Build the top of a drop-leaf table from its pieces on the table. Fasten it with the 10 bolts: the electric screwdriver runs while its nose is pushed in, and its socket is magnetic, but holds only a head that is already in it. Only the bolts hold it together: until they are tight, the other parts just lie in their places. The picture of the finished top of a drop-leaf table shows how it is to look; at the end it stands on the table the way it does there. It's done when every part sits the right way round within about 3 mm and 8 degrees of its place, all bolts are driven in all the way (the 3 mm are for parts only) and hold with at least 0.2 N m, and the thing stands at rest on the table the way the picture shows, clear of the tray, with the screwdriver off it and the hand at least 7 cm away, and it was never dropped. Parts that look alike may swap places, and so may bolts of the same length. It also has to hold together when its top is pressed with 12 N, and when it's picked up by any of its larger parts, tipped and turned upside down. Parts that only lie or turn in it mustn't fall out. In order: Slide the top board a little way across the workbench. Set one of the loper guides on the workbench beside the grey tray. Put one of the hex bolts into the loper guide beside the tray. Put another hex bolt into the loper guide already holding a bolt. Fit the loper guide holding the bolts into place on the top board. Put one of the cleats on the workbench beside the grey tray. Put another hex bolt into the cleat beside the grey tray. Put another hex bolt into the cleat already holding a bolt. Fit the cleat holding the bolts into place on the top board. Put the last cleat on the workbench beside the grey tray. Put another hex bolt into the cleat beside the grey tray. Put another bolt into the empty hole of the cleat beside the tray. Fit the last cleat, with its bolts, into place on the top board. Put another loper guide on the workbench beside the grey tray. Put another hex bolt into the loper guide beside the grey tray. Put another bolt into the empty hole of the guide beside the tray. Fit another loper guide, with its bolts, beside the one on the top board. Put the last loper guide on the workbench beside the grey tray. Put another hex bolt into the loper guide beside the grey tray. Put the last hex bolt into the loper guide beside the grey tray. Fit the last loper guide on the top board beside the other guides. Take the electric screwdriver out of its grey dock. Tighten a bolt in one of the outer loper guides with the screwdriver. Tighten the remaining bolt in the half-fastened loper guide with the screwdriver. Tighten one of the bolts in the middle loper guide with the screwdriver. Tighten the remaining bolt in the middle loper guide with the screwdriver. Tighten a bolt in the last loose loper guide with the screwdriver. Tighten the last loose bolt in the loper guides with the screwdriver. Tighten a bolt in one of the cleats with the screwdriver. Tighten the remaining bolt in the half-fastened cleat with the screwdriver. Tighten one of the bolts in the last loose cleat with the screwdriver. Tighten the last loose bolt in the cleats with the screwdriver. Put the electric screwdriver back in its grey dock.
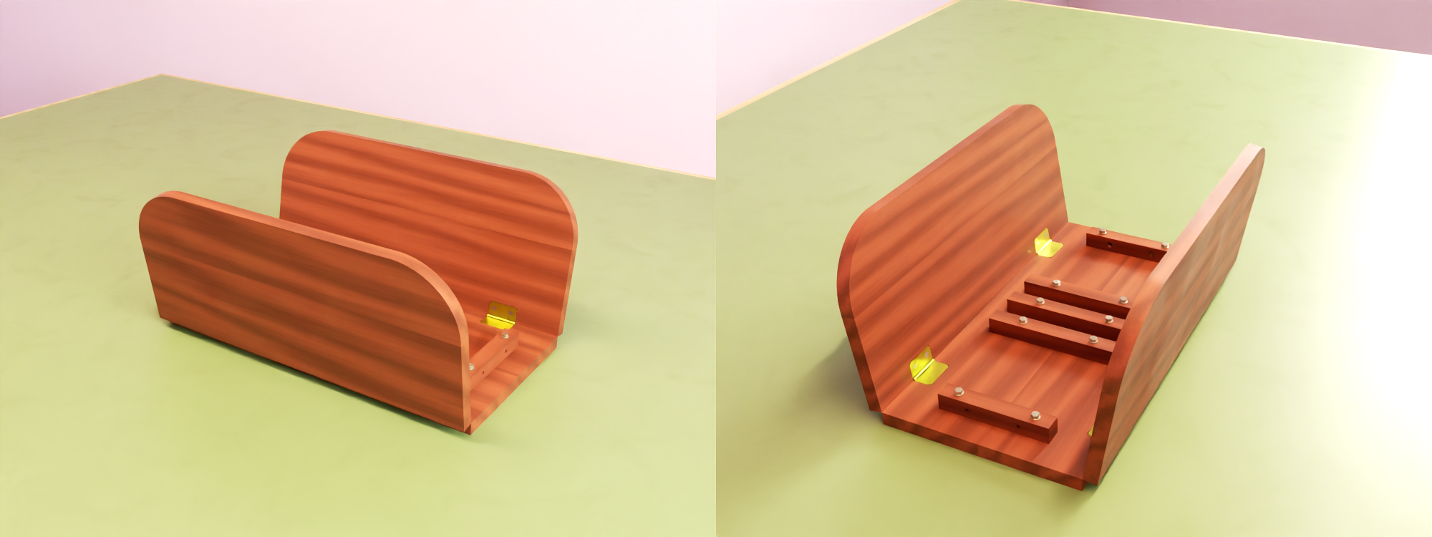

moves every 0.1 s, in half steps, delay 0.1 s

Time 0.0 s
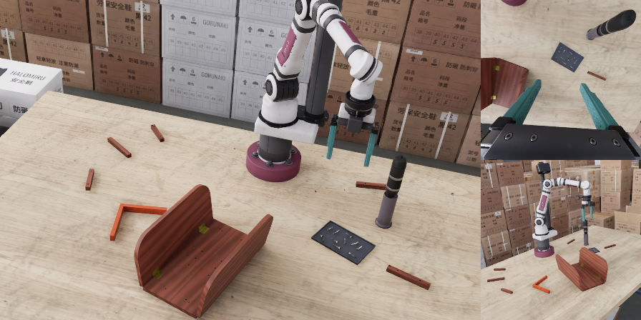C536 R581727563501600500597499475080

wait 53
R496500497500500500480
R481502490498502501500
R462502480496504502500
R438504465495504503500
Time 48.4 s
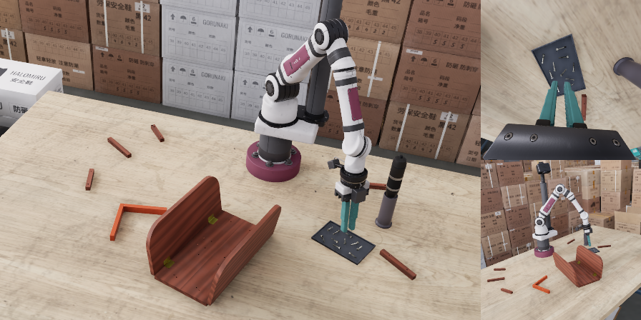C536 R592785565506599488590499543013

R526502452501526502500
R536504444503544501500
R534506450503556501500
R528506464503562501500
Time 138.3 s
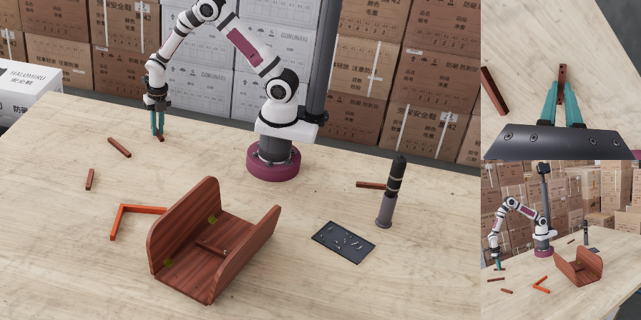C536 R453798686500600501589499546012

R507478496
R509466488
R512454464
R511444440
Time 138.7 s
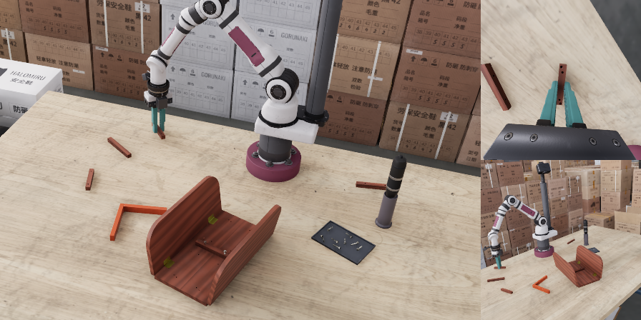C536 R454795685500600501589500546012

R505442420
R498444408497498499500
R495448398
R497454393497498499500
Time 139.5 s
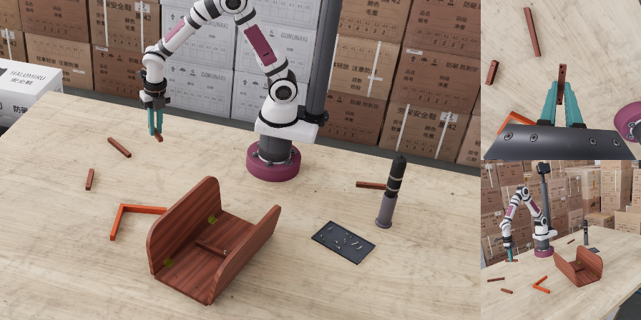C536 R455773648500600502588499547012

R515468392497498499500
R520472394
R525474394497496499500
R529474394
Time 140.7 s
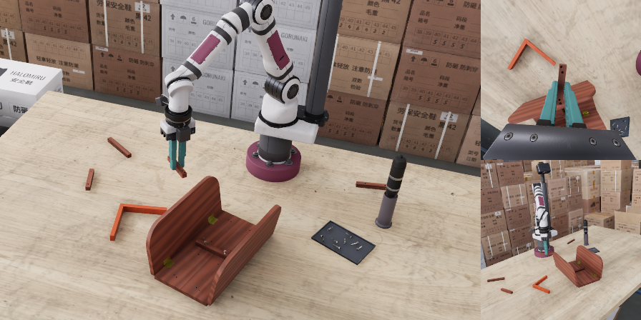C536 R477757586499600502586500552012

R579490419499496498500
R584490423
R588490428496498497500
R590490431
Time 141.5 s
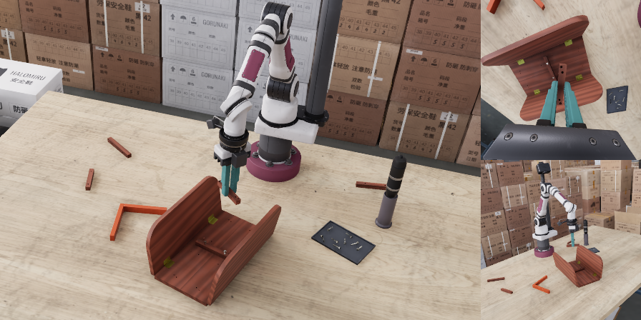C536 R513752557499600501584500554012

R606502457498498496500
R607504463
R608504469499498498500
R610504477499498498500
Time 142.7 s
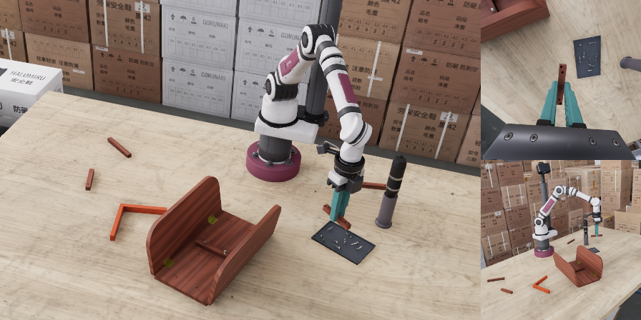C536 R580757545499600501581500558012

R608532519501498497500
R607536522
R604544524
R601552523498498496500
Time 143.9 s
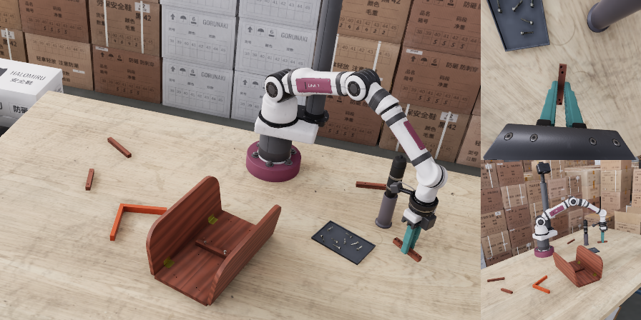C536 R630790554499600502580500561012

R502518499
R500512500
R500508500
R500506500
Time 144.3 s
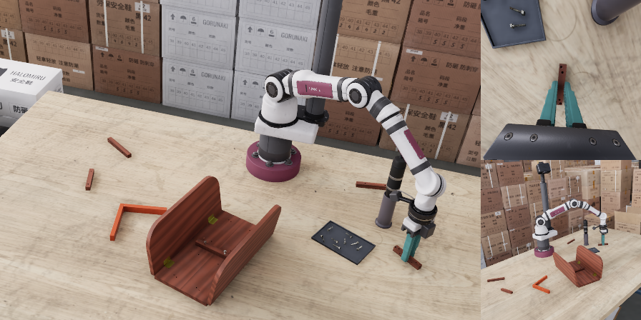C536 R632797554500600501580499561012

R500504500
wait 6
R500502500500500500532
hold
hold
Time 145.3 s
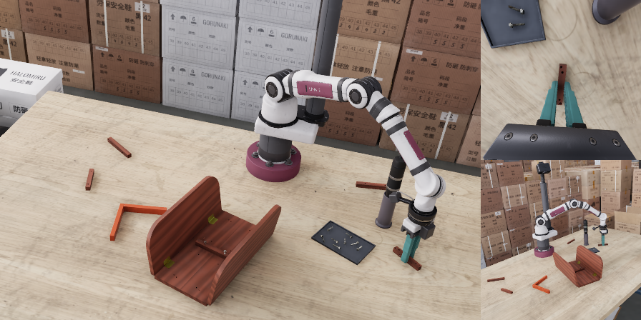C536 R632798554500600501580499561012

hold
hold
hold
R499500498
R494496494
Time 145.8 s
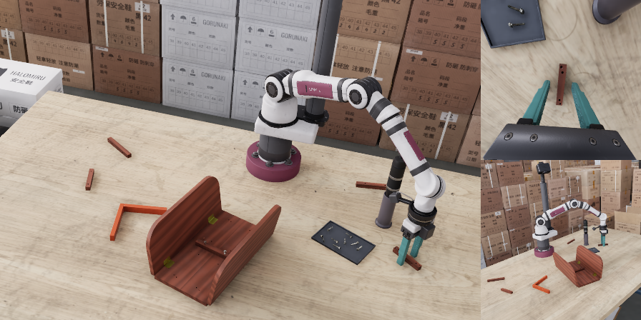C536 R632798554500600501580499561044

R488496491
R489498492498500501500
R490500494
R493500495
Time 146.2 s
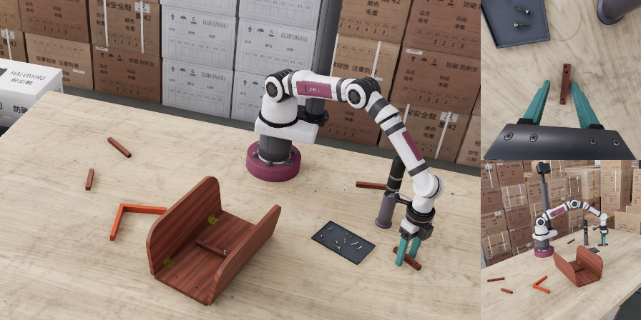C536 R630798552500600501580499561044

R493502495
R494498497
R494494497
R493490495
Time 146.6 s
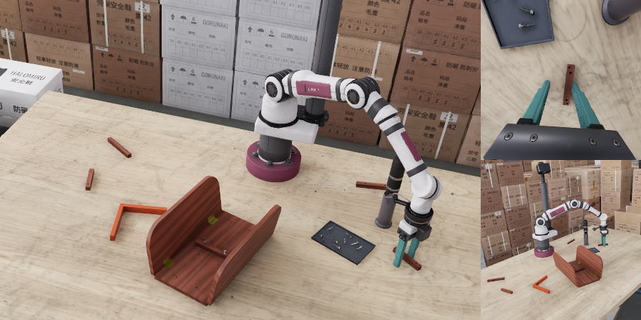C536 R629798551500600500580500561044

R492490493
R492490493
R492492493
R490494494
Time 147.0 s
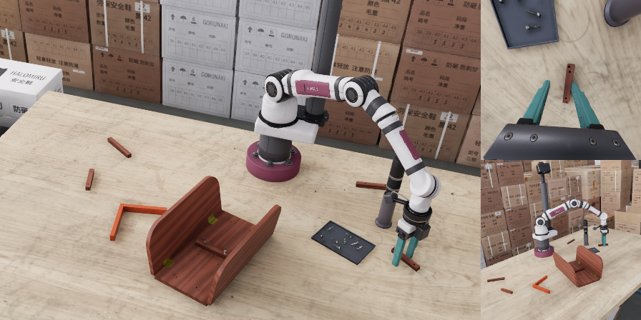C536 R627796550500600501580500560044

R490496494
R493496495
R495496496
R504498503
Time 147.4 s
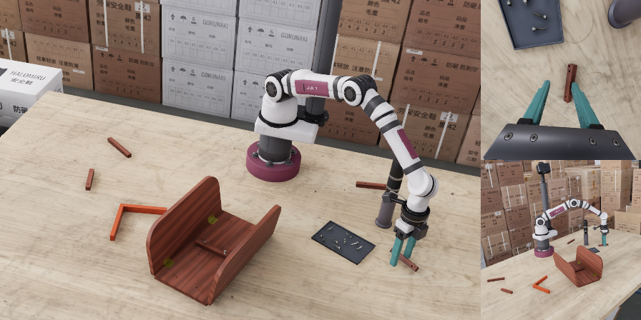C536 R625795549500600501580500561044

R511502508
R511510508
R505514504
R501514502
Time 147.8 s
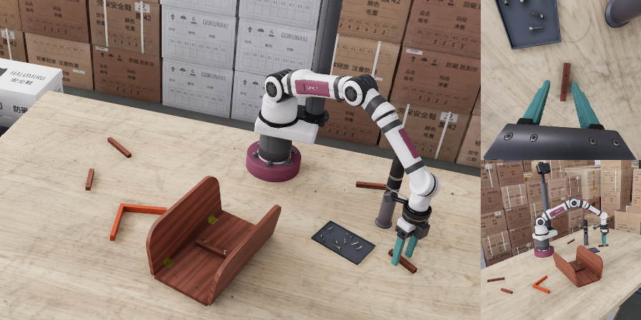C536 R627795550500600500580500560044

R497512499
R493508495
R491504491
R491498491
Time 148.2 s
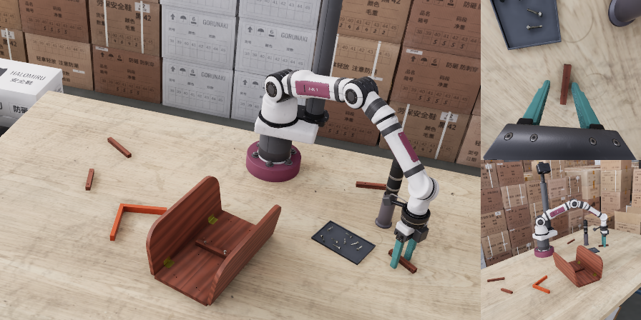C536 R626798549500600501580500561044

R492494493
R493490495
R493490495
R491490496
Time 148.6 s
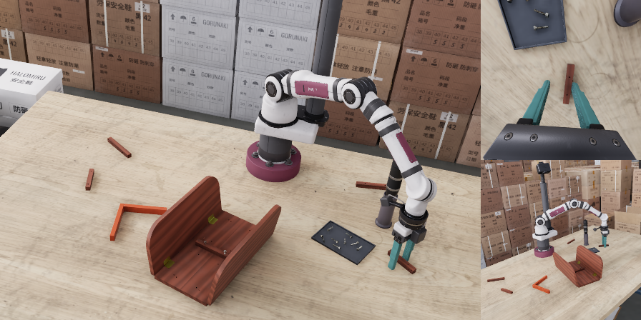C536 R625797548500600500580500561044

R490492494
R491494491
R491496491
R492496493
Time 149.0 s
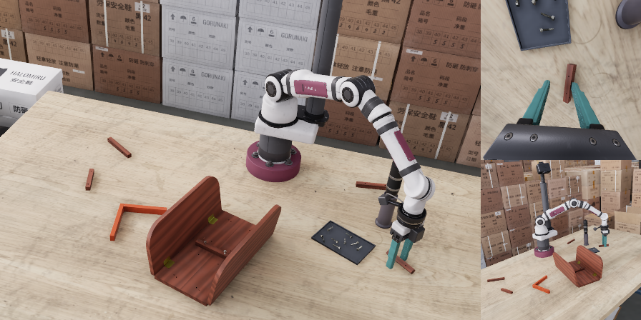C536 R623795547500600500580500561044

R494494497
R500490504
R508486514
R511484517
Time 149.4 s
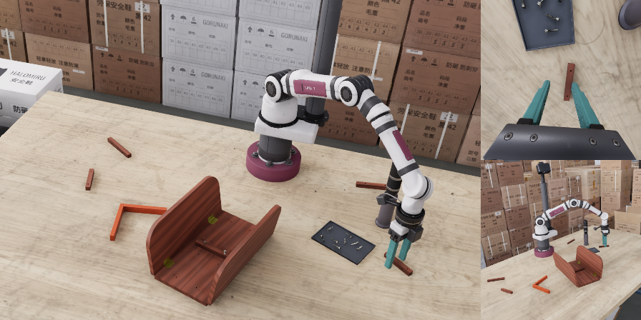C536 R621794546500600500580500561044

R509484518
R508488514
R506490508
hold
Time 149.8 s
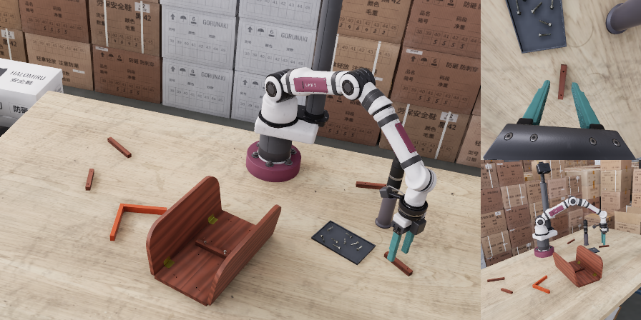C536 R623790549500600500580500561044

hold
hold
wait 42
R497500504502496499469
R490500507502490499500
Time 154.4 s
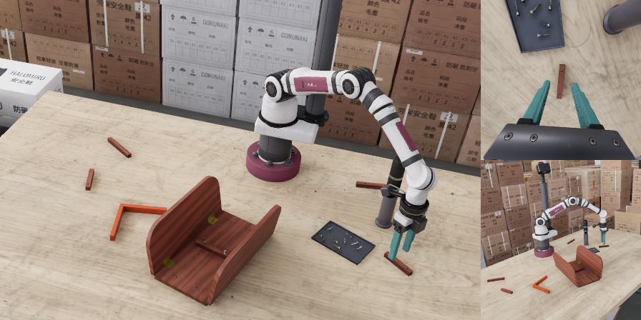C536 R624790550500600500580500561044

R481500515501478497500
R471500522503462496500
R461498530506450494500
R456498533505446493500
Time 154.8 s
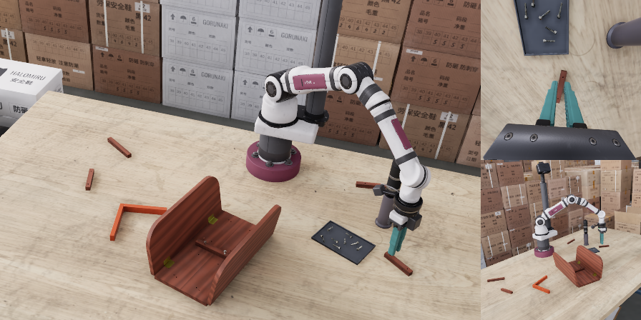C536 R620790553502600502569498572013

R456500533503446494500
R456500533503446494500
R456500533505444493500
R456500533505444493500
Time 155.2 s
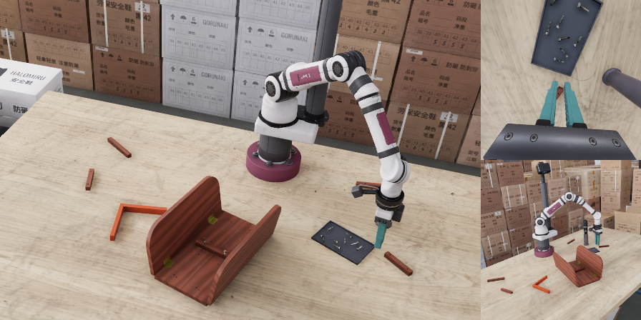C536 R611790560506600505536493593013

R456500533502446492500
R456500533502448490500
R456500533502448490500
R456500533500446491500
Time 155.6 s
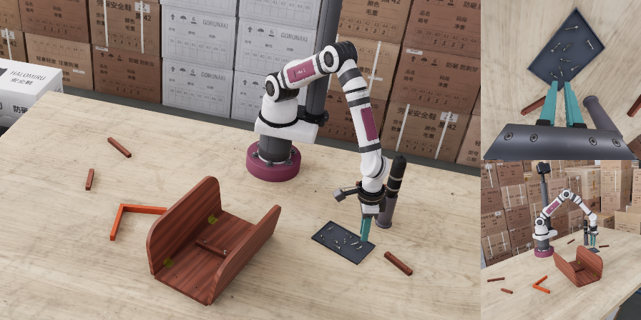C536 R603790566509599509502490600013

R458498532500446491500
R458500532502448490500
R459500529501450488500
R459500529499450489500
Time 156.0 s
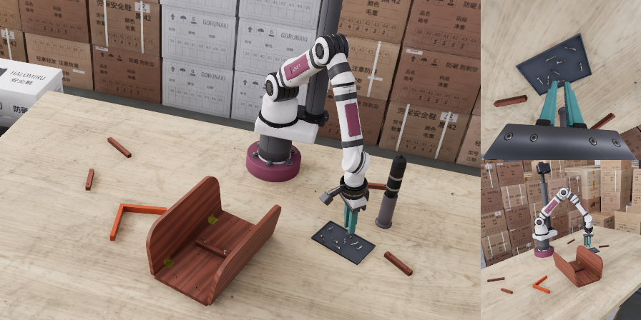C536 R592790574513598514460492591013

R463500529497454490500
R469500523498462492500
R477500517499472494500
R486500512500480496500
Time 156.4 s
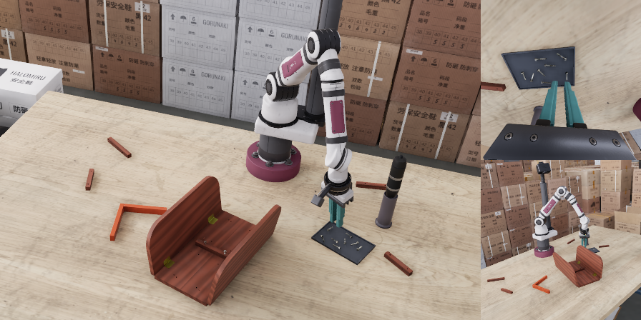C536 R584790579516597516433498574013

R490500507501488497500
hold
hold
hold
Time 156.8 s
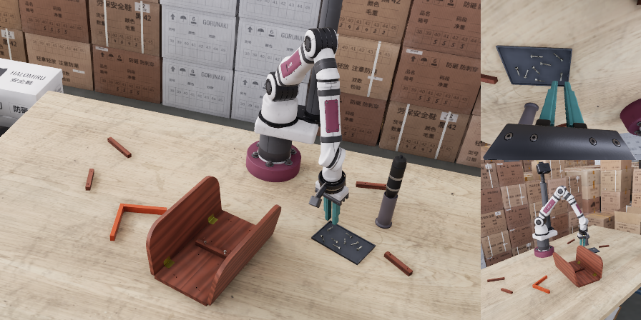C536 R582790581516597518426500567013

hold
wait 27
R500508500
R499516498
R498522496
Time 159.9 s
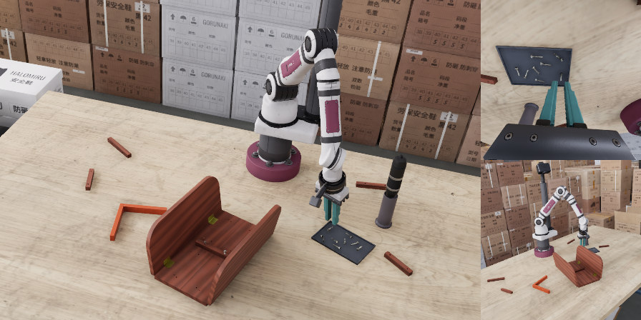C536 R582790581516597518426500568013

R498522496
R499520498
R500514500
R498510501
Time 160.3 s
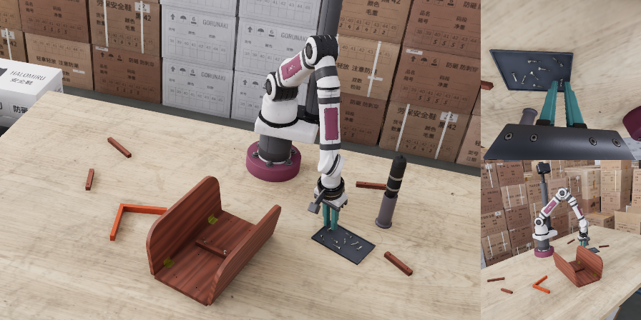C536 R582795580516597518426500567013

R500508500
R502506499500488500500
R505502497500474500500
R505500497500476500500
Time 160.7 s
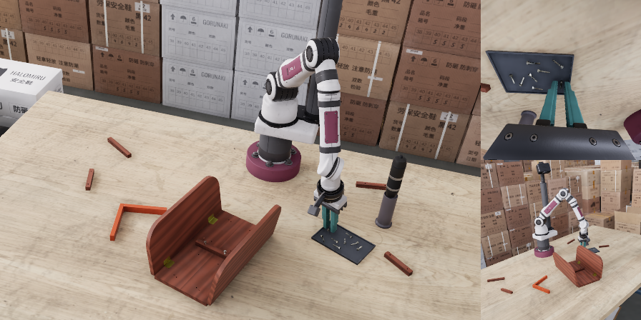C536 R582796580516597519424500565013

R504502498
R499504498
R499504498
R500504500
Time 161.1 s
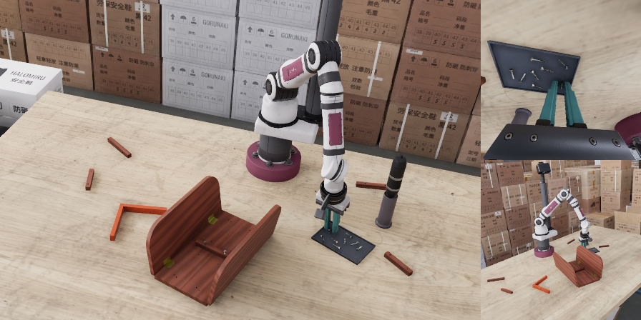C536 R582797580513597520418499557013

R500504500
R500504500
R500504500500500500487
hold
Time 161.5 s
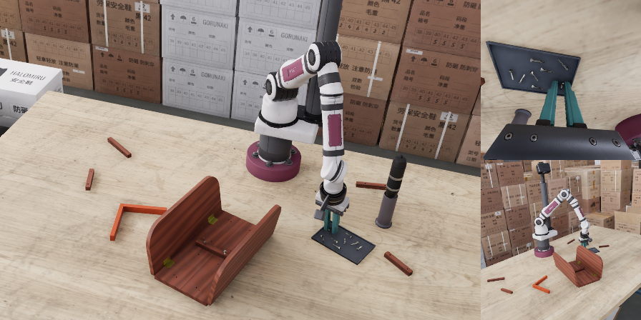C536 R582797580514597520418500557013

hold
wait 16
R500502500
R500498500
R502492495498500501500
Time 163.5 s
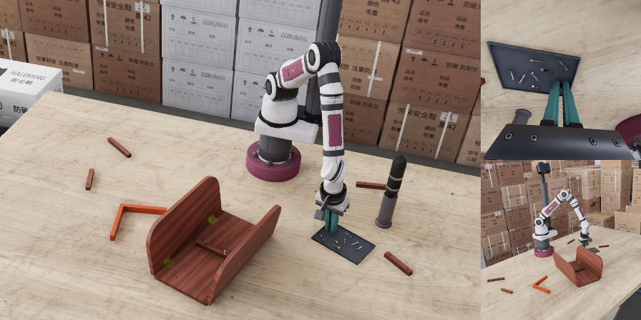C536 R582797580514597520418500557006

R510484481496500502500
R523480463494500506500
R538478443487502514500
R547478432479502520500
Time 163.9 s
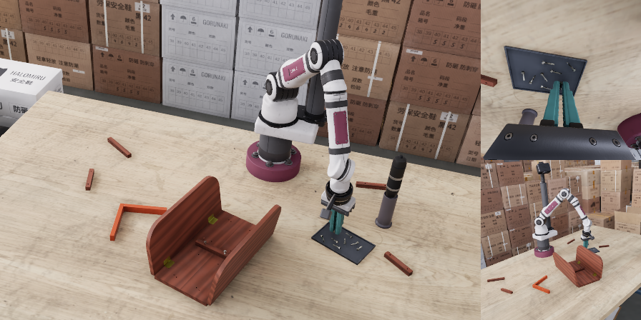C536 R586794574510598517418499557006

R553480433472504524500
R552482440467504527500
R553482447462504532500
R553482451461504532500
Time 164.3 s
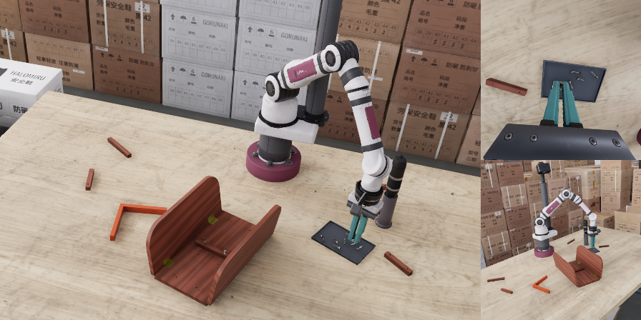C536 R595791563495600501420495559006

R553482456459504533500
R555484459455504535500
R557486463452504537500
R557488467449502536500
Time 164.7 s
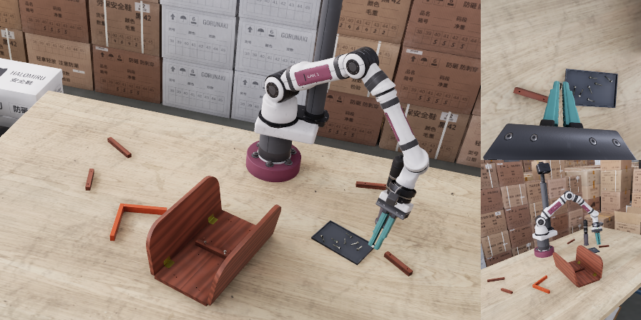C536 R607787552468590470423494564006

R554488473449502536500
R550490482450502538500
R544494492450502538500
R533500507454502536500
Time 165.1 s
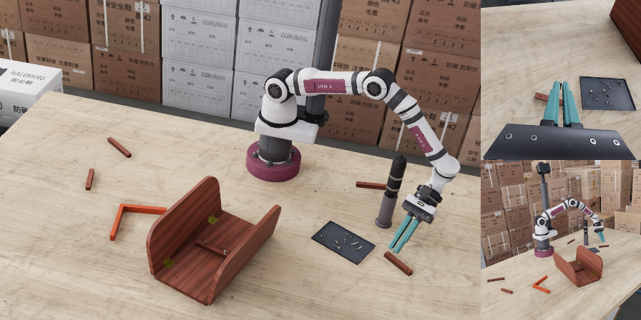C536 R618784547446563444426497568006

R513506525460500531500
R498512535468500524500
R490516532483500514500
R487516523494502506500
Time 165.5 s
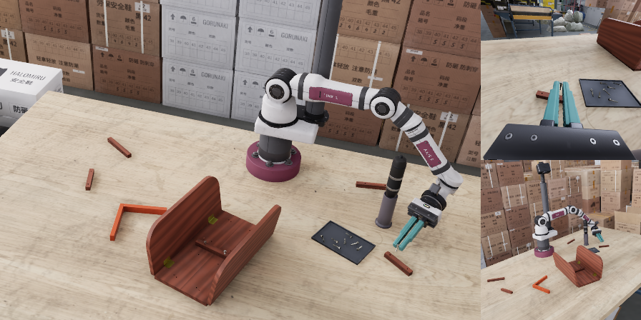C536 R620786552436535431427501568006

R491514512
R496510505
hold
hold
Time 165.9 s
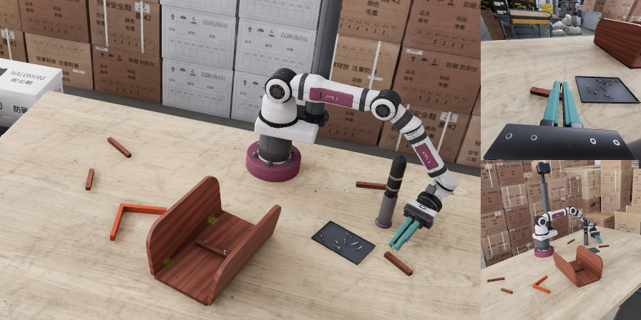C536 R619788554435534431427501569006

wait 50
R500502500
R498508501
R498512501
R498512501499498498500
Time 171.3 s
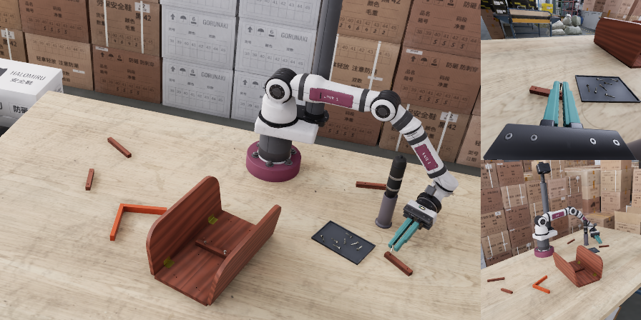C536 R618789554435534432427500569006

R498510501
R499510503
R501508502
R501506502
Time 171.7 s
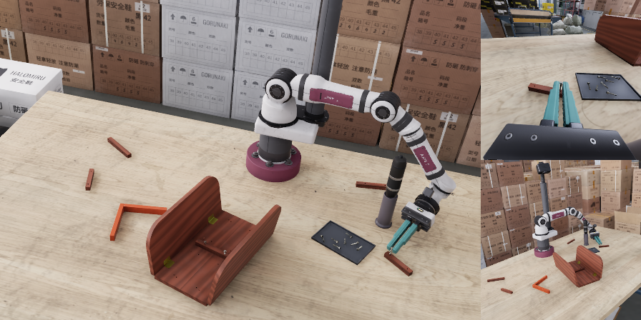C536 R618791555436534431427501568006

R501504502
hold
R499502498
hold
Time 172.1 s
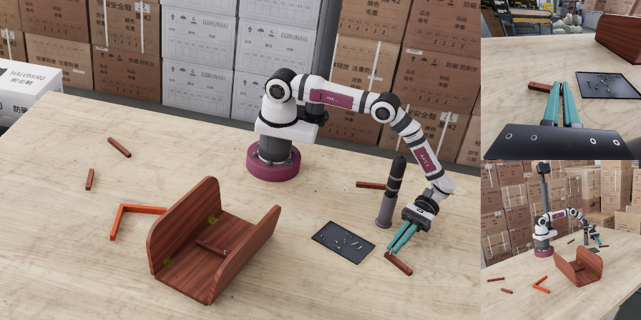C536 R618792555436534431427501568006

hold
hold
R499500498
hold
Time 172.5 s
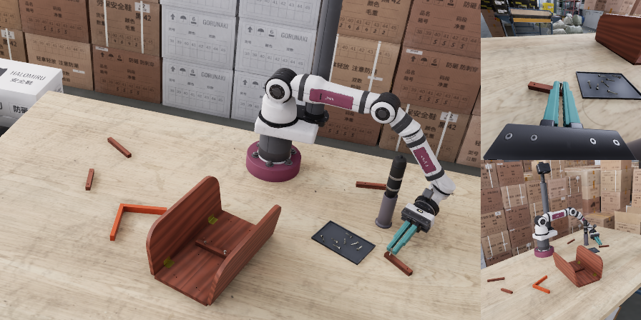C536 R618792555436534431427501568006

R501502497
R502502499
R503500501
hold
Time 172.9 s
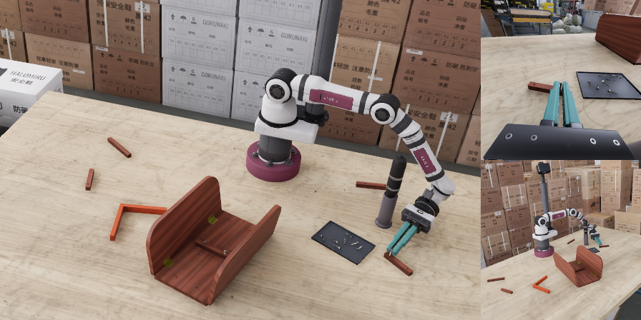C536 R618793554436534431427501568006

R501500502
R498502501
R498504501
R500504500
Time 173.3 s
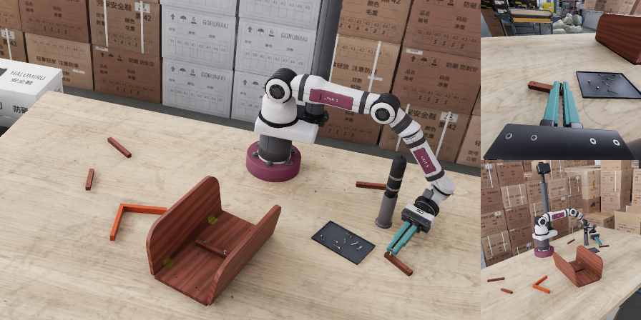C536 R618793555436534431427501568006

R500504500
R500504500
hold
hold
